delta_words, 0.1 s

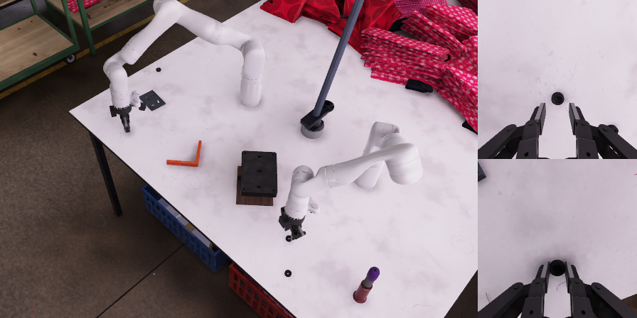R -443 1546 1417, 0 100 0, 28 0 -96, 24. L 242 1515 880, 0 100 0, 47 0 -88, 37. Camera 1573, 3 78 63, 100 -3 0

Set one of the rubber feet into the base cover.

R right 3 up 14 near 2 tipaway 0 close 6
